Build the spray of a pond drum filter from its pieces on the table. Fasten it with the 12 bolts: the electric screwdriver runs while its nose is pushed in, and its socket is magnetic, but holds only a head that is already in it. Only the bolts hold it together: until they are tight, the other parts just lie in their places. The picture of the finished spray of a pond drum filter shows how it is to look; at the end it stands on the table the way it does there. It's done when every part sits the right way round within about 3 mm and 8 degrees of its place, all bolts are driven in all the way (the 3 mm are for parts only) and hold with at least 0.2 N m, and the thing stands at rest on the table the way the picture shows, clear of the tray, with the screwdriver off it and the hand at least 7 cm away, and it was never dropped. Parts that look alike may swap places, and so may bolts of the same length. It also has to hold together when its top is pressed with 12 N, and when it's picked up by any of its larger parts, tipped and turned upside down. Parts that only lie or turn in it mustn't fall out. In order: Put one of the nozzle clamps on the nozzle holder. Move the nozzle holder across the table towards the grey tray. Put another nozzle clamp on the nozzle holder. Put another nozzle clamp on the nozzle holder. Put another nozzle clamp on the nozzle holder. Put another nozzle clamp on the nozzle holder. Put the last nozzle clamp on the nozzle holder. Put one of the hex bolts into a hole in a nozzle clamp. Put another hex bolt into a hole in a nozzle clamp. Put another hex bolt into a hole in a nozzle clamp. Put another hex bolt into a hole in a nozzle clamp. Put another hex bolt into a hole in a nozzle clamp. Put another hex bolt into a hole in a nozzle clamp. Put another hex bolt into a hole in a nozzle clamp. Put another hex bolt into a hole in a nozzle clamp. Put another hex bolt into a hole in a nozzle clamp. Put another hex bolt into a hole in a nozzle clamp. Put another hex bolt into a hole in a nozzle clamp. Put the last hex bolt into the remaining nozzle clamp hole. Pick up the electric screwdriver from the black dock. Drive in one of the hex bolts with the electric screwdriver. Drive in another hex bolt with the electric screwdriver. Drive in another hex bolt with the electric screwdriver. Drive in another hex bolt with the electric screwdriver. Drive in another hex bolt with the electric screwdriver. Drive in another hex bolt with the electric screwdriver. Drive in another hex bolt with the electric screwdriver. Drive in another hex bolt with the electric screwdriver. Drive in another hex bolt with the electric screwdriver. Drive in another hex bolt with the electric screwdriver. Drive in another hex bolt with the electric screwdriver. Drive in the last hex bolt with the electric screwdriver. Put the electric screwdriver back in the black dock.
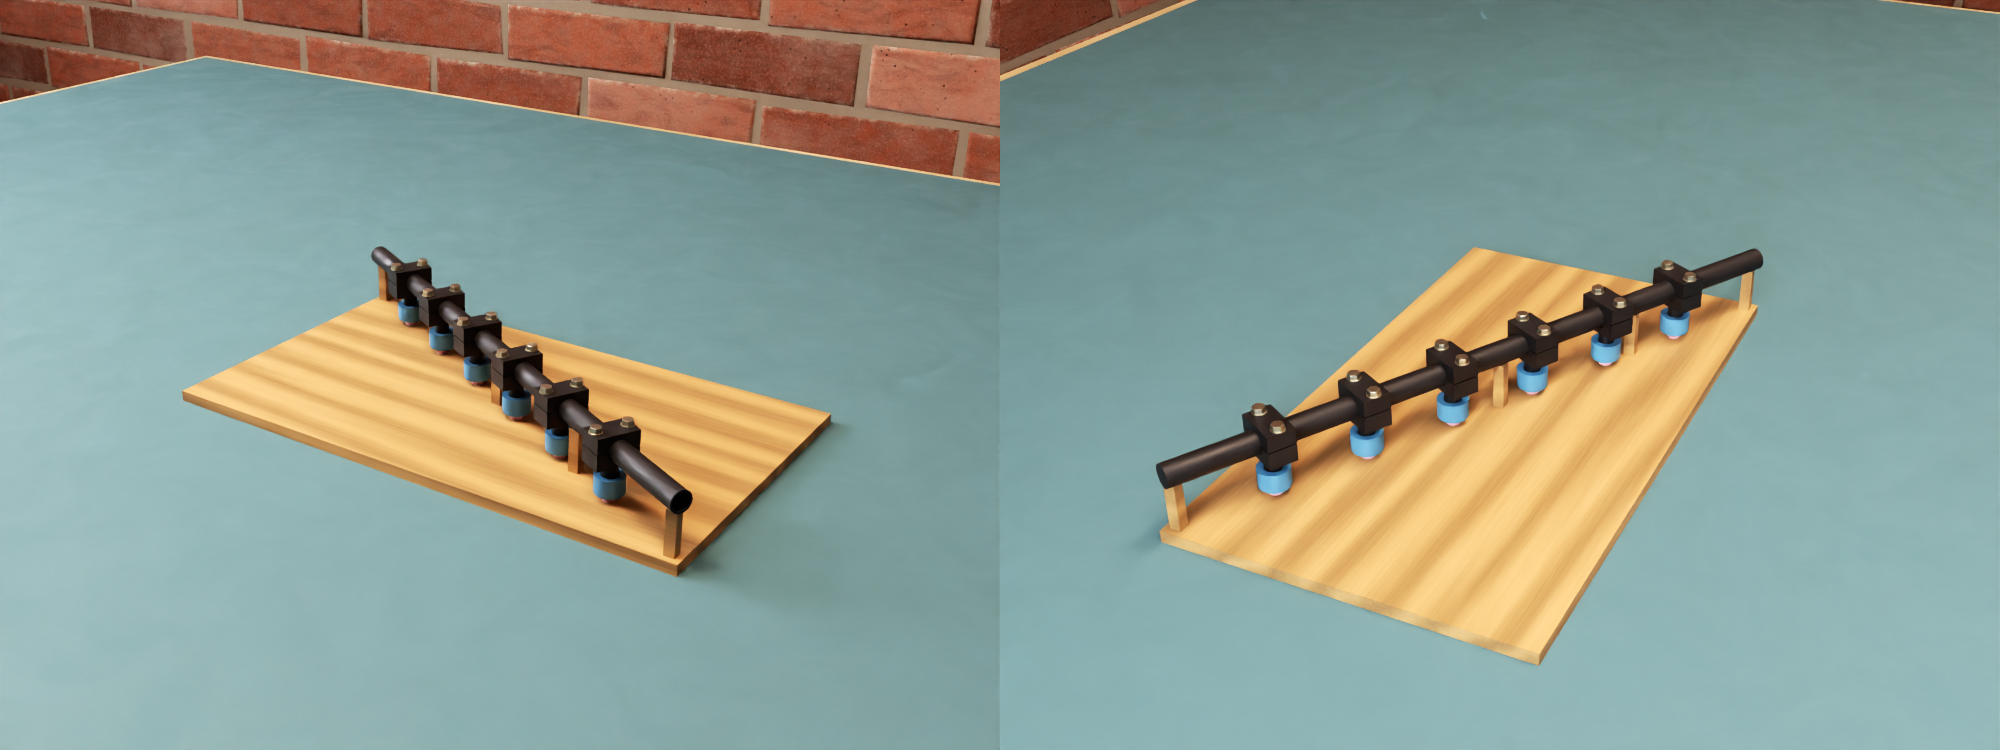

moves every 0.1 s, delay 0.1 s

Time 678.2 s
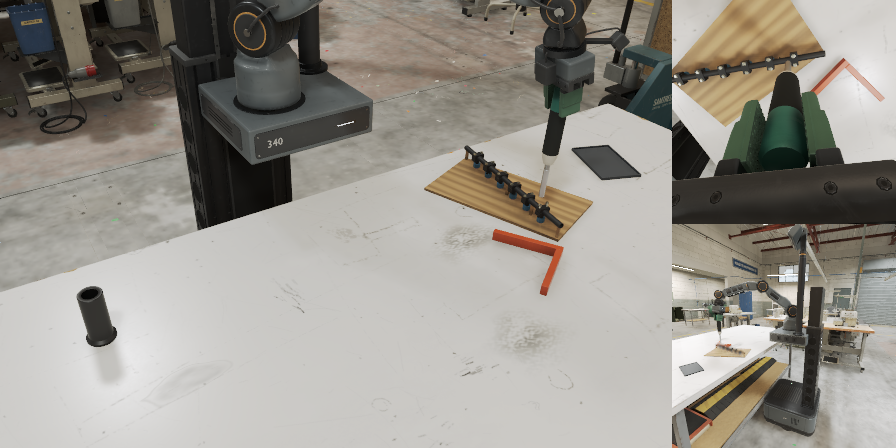C535 R604623524518598508537500407031e521555557

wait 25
R499500498
R499501494
R499501492
R499501492
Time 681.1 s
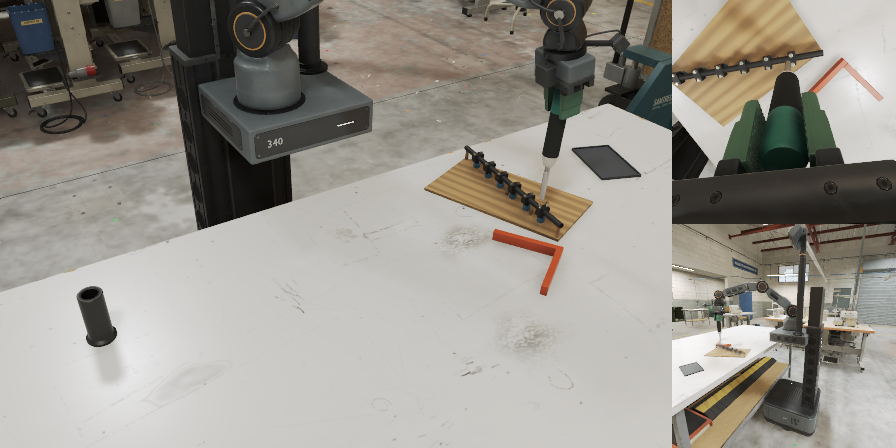C535 R604624522518598508537500407031e521556556

R499501496
R499501499
R499501500
hold
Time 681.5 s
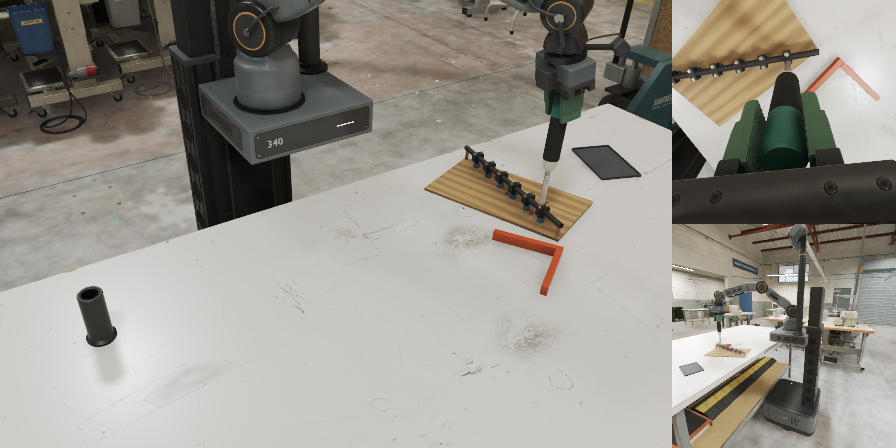C535 R604625521518598508537500407031e521557555

R500500500
hold
hold
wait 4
R499500500
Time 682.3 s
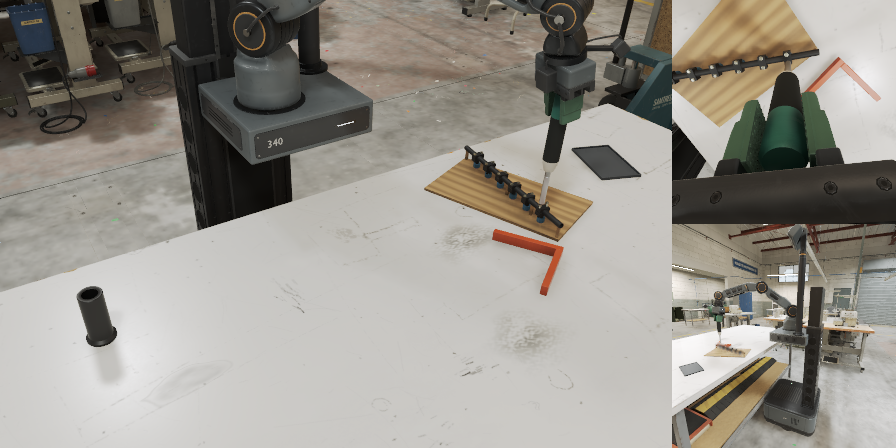C535 R604625521518598508537500407031e521557555

R499501500
R500501500
R500501499
R499501499
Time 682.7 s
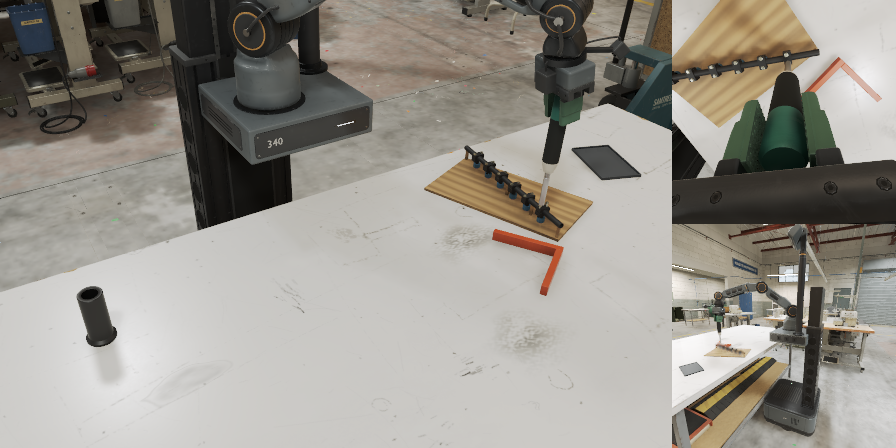C535 R604626521517598508537500407031e521557555

R499502500
R500499500
hold
hold
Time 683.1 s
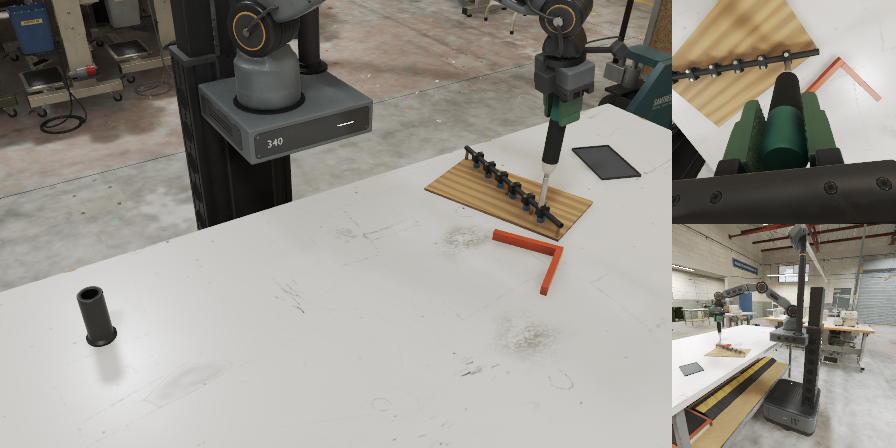C535 R603626520518598508537501407031e521557555

hold
hold
hold
hold
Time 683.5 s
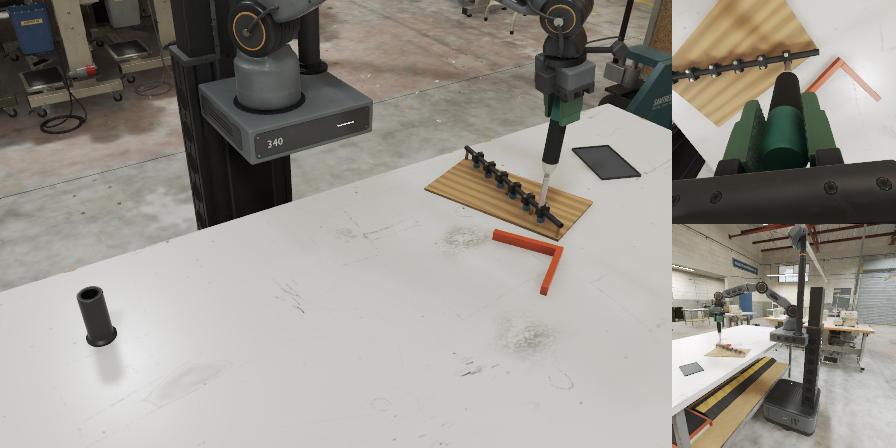C535 R603626520517598508537501407031e521557555

R499501500
R499503500
R499504500
R500504500
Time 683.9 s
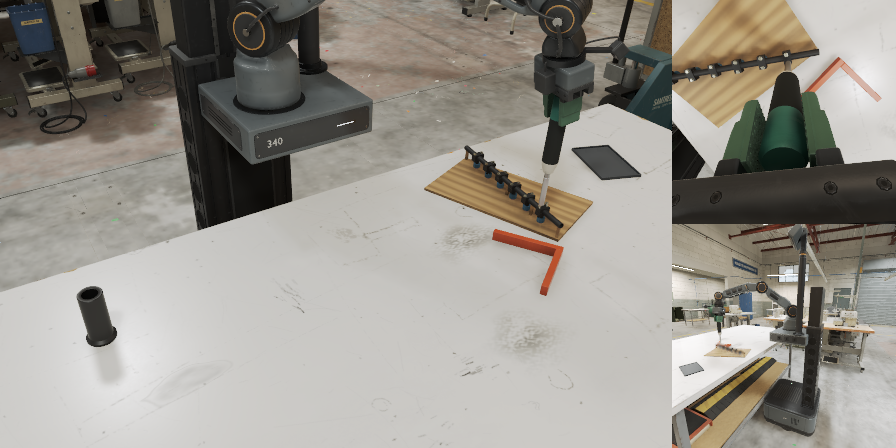C535 R603626520518598507537500407031e521557555

R500504500
R499504500
hold
hold
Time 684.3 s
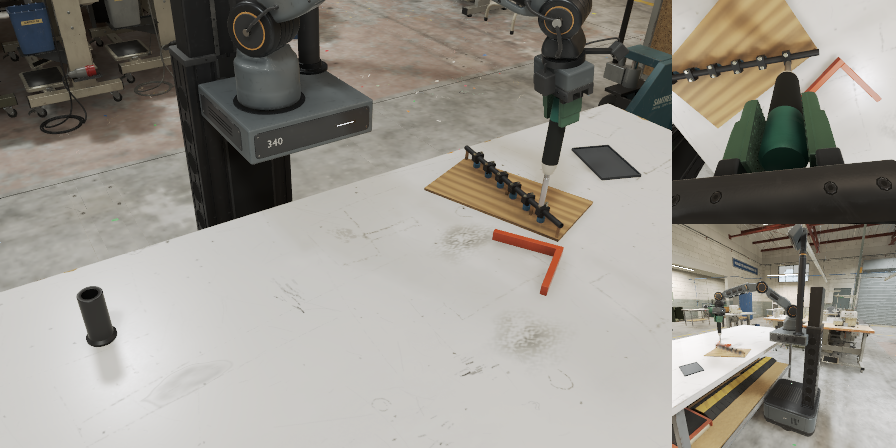C535 R603627520518598507537500407031e521557555

R500504501
hold
hold
R500503499
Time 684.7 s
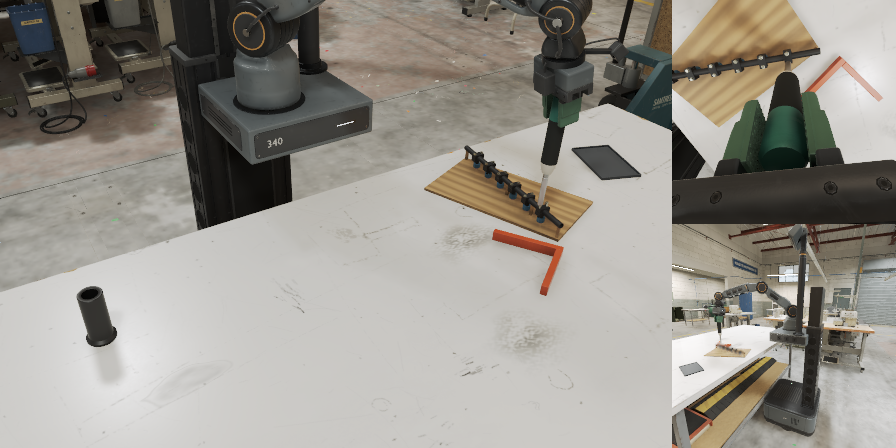C535 R603627521518598507537500407031e521557555

hold
R500501500
R500500500
R500499500
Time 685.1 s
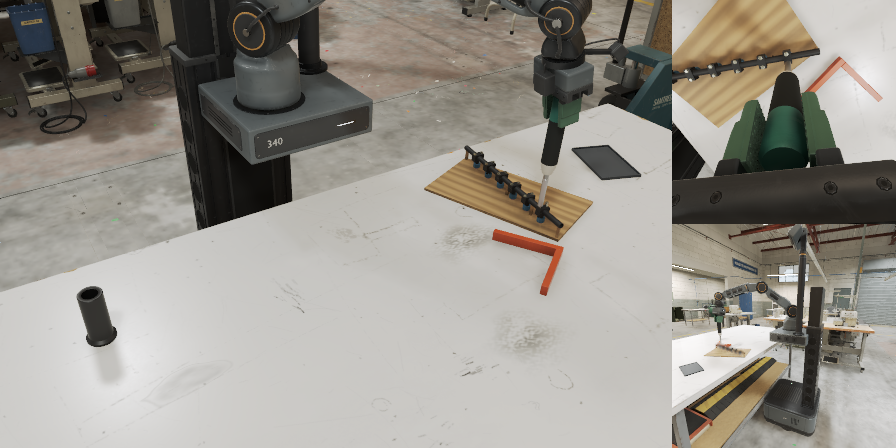C535 R603627520518598508537500407031e521557555

R500499500
hold
R500498500
hold
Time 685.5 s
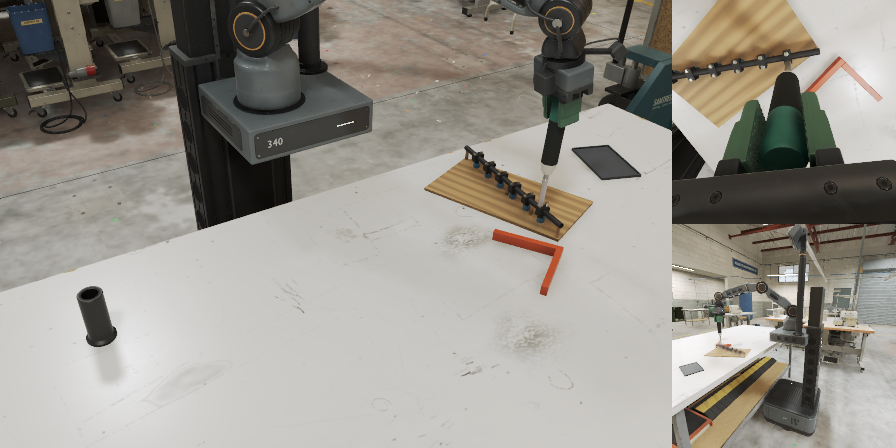C535 R603627520517598508537500407031e521557555

hold
hold
hold
hold
